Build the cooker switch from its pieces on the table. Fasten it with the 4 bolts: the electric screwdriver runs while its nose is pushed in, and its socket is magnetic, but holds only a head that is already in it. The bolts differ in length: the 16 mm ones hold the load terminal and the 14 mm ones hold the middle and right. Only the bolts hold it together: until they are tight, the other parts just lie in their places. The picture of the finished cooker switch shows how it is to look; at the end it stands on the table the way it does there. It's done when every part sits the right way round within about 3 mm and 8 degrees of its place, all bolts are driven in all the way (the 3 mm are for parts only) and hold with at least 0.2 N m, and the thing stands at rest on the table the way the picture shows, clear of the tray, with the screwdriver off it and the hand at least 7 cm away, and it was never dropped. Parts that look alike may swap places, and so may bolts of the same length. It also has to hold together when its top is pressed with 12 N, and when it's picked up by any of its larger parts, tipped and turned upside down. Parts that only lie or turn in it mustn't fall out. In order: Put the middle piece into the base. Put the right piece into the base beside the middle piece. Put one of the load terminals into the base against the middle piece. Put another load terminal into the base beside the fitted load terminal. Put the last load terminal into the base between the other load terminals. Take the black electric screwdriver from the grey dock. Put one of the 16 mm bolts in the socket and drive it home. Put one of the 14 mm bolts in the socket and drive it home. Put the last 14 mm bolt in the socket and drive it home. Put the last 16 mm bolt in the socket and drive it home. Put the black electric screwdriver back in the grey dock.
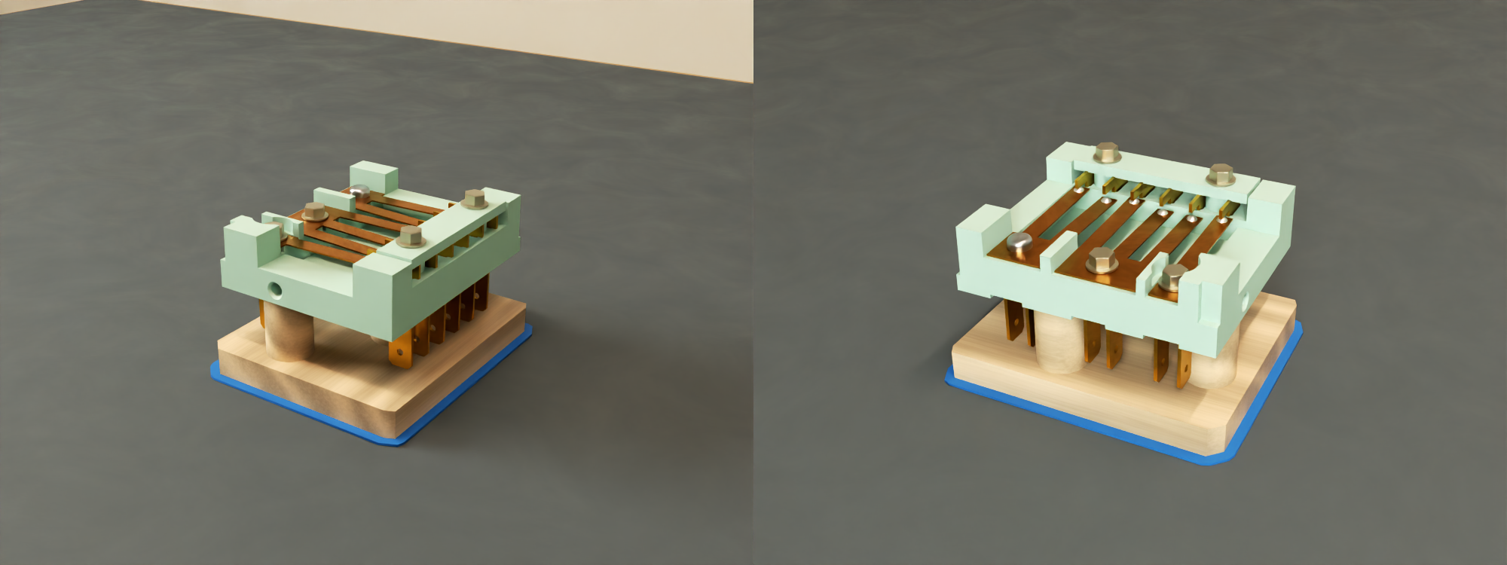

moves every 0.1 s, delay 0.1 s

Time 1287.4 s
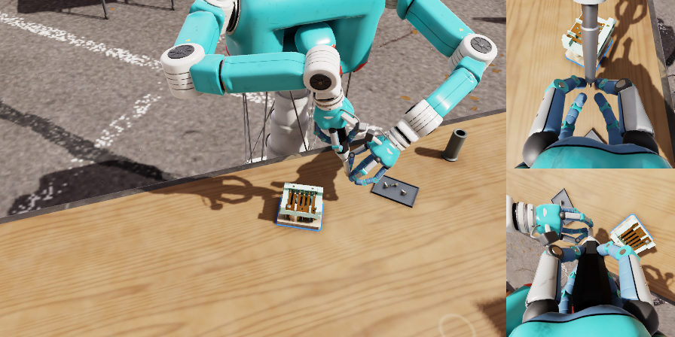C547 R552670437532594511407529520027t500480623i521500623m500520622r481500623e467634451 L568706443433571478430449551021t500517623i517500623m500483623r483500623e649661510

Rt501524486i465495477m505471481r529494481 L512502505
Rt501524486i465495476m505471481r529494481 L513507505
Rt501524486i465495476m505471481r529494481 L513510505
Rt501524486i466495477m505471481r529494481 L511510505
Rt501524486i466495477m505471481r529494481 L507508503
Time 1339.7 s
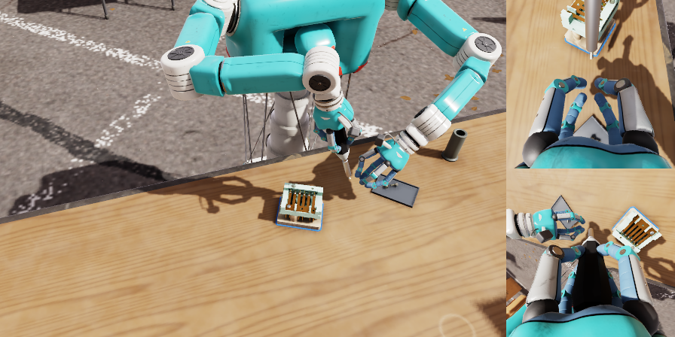C547 R552670437532594511411527537027t500480623i521500623m500520622r481500622e467635451 L575712445434572479429449549021t500517623i517500623m500483623r483500623e654662514

R486497489497500508500t501524486i466497477m506470482r530497481 L489503489496496509500
R478497484495500512500t501524486i466497477m506470482r530497481 L482504482494493515500
R473498481495500515500t501524486i466497477m506470482r529497481 L477506477492491520500
R472500481495500515500t501524486i466497477m506470482r530497481 L473508473490490524500
R477503484495500513500t501524486i466497477m506470482r530497481 L474509472490490524500
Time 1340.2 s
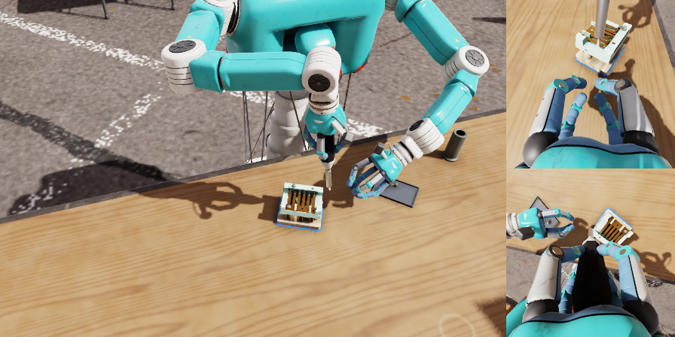C547 R543670429515599505407512536027t500480623i521500623m500520622r481500623e468631452 L568714436423553466437438547021t500517623i517500623m500483623r483500623e648674515

R483506489496500509500t501524486i465497476m506470481r530497481 L477509475491491522500
R491506495498500505500t501524486i466497476m506470481r530497481 L482507481493494517500
R496505499t501524486i466497476m506470481r530497481 L487504487495496511500
R499502501t501524486i466497477m506470482r530497481 L493501493497497506500
Rt501524486i466497476m506470481r530497481 L497500499499499503500
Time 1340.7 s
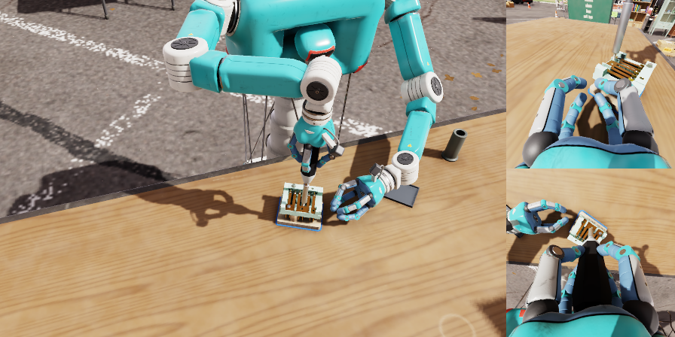C547 R535674423501600500406501535027t500480623i521500623m500520622r481500623e468630452 L556718423415518450455426549021t500517623i517500623m500483623r483500623e626695517

Rt501524486i465497476m506470481r530497481
Rt501524486i465497476m506470481r530497481
Rt501524486i466497477m506470482r530497481
Rt501524486i466497477m506470482r530497481
Rt501524486i466497477m506470482r530497481
Rt501524486i465497476m506470481r530497481
Rt501524486i465497476m506470481r530497481
Rt501524486i466497476m506470481r530497481
Rt501524486i466497477m506470482r530497481
Rt501524486i466497477m506470482r530497481
Rt501524486i465497476m506470481r530497481
Rt501524486i465497476m506470481r530497481
Rt501524486i466497476m506470481r530497480
Rt501524486i466497477m506470481r530497481
Rt501524486i466497477m506470482r530497481
Rt501524486i465497476m506470481r530497481
Rt501524486i465497476m506470481r530497481
Rt501524486i466497476m506470481r530497480
Rt501524486i466497477m506470481r530497481
Rt501524486i466497477m506470481r530497481
Rt501524486i466497476m506470481r530497481
Rt501524486i465497476m506470481r530497481
Rt501524486i465497476m506470481r530497480
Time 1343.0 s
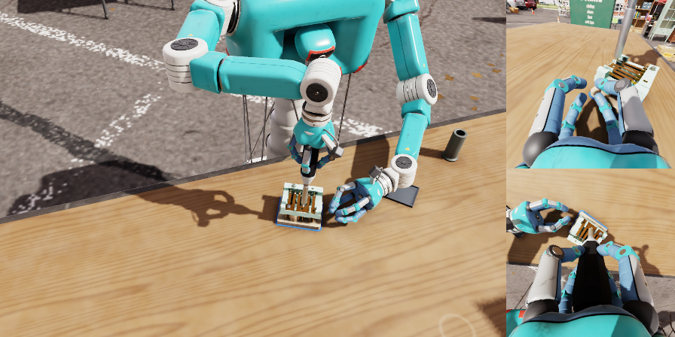C547 R535675424501600500406501535027t500480623i521500623m500520622r481500623e468631452 L556718423415516449456425550021t500517623i517500623m500483623r483500623e624696518

Rt501524486i466497477m506470481r530497481
Rt501524486i466497477m506470481r530497481
Rt501524486i466497476m506470481r530497480
Rt501524486i465497476m506470481r530497481
Rt501524486i466497476m506470481r530497480
Rt501524486i466497477m506470481r530497481
Rt501524486i466497477m506470481r530497481
Rt501524486i466497476m506470481r530497480
Rt501524486i465497476m506470481r530497481
Rt501524486i466497476m506470481r530497480
Rt501524486i466497477m506470481r530497481
Rt501524486i466497477m506470481r530497481
Rt501524486i466497476m506470481r530497480
Rt501524486i465497476m506470481r530497480
Rt501524486i466497476m506470481r530497480
Rt501524486i466497477m506470481r530497481
Rt501524486i466497477m506470481r530497481
Rt501524486i466497476m506470481r530497480
Rt501524486i465497476m506470481r530497480
Rt501524486i466497476m506470481r530497480
Rt501524486i466497477m506470481r530497481
Rt501524486i466497477m506470481r530497481
Rt501524486i466497477m506470481r530497481
Rt501524486i465497476m506470481r530497480
Rt501524486i465497476m506470481r530497480
Rt501524486i466497477m506470481r530497481
Rt501524486i466497477m506470481r530497481
Rt501524486i466497477m506470481r530497481
Rt501524486i465497476m506470481r530497480
Rt501524486i465497476m506470481r530497480
Rt501524486i466497477m506470481r530497481
Rt501524486i466497477m506470481r530497481
Rt501524486i466497477m506470481r530497481
Rt501524486i465497476m506470481r530497480
Rt501524486i465497476m506470481r530497480
Rt501524486i466497477m506470481r530497481
Rt501524486i466497477m506470481r530497481
Rt501524486i466497477m506470481r530497481
Rt501524486i465497476m506470481r530497480
Rt501524486i465498476m506470481r530497480
Rt501524486i466498477m506470481r530497481
Rt501524486i466498477m506470481r530497481
Rt501524486i466498477m506470481r530497481
Rt501524486i466498477m506470481r530497481
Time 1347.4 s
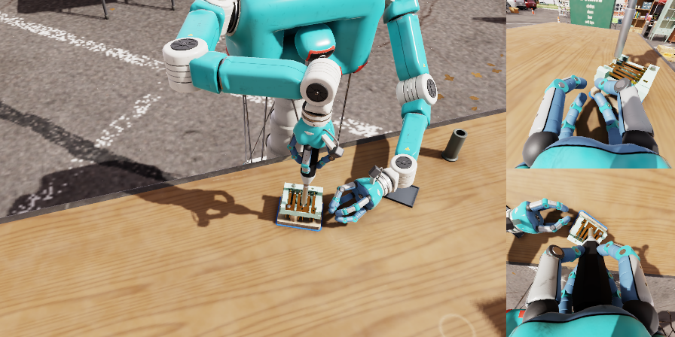C547 R535675424501600500406501535027t500480623i521500623m500520622r481500622e468631452 L556718423415516449456425550021t500517623i517500623m500483623r483500623e624696518

Rt501524486i465498476m506470481r530497480
Rt501524486i465498476m506470481r530497480
Rt501524486i466498477m506470481r530497481
R499499501t501524486i466498477m506470481r530497480
R497500500t501524486i466498477m506470481r530497480
R497501500t501524486i466498477m506470481r530497481
R499501501t501524486i466498477m506470481r530497481
R500502501t501524486i466498477m506470481r530497481
R500502501t501524486i466498477m506470481r530497481
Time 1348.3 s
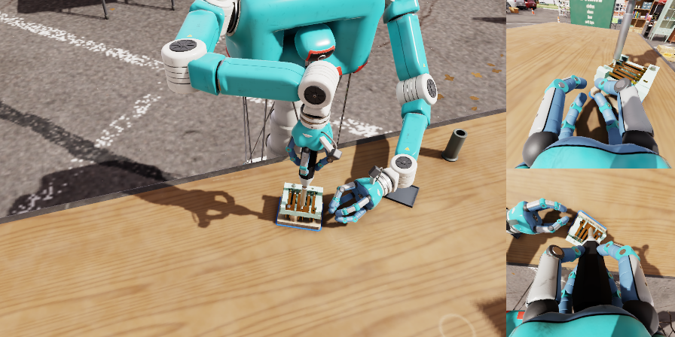C547 R534676423501600500406501535027t500480623i521500623m500520622r481500623e467631452 L556718423415516449456425550021t500517623i517500623m500483623r483500623e624696518

Rt501524486i466498477m506470481r530497481
Rt501524486i465498476m506470481r530498480
Rt501524486i465498476m506470481r530498480
Rt501524486i466498477m506470481r530498480
Rt501524486i466498477m506470481r530498480
Rt501524486i466498477m506470481r530498481
Rt501524486i466498477m506470481r530498481
R500498501t501524486i466498477m506470481r530498481
R500500501t501524486i466498477m506470481r530498481
R499503502t501524486i466498477m506470481r530498481
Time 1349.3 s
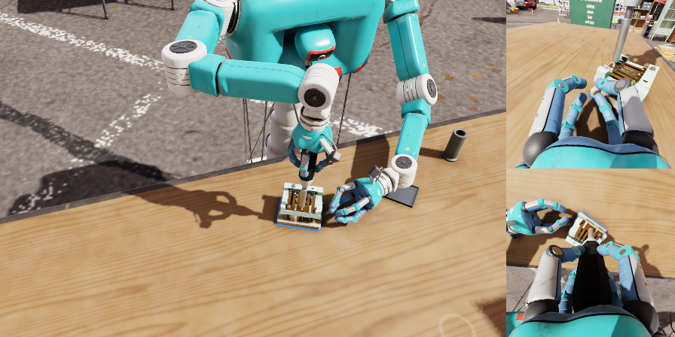C547 R534678423501600500406501535027t500480623i521500623m500520622r481500623e467632452 L556718423415516449456425550021t500517623i517500623m500483623r483500623e624696518

R499504502t501524486i465498477m506470481r530498481
R500503501t501524486i466498477m506470481r530498481
R500504501t501523486i466498477m506470481r530498480
R499504501500500501500t501524486i466498477m506470481r530498480
Rt501524486i466498477m506470481r530498480
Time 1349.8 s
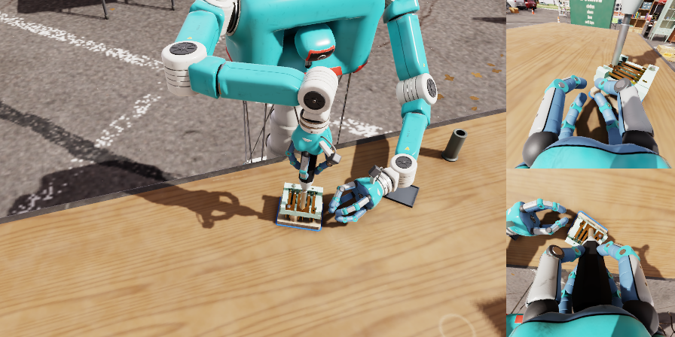C547 R534680423501600500406501535027t500480623i521500623m500520622r481500622e467633452 L556718423415516449456425550021t500517623i517500623m500483623r483500623e624696518

Rt501523487i466498477m506470481r530498480
Rt501523487i466498477m506470481r530498480
R499502500t501523487i466498477m506470481r530498480
Rt501523487i466498477m506470481r530498481
R499503501t501523487i466498477m506470481r530498481
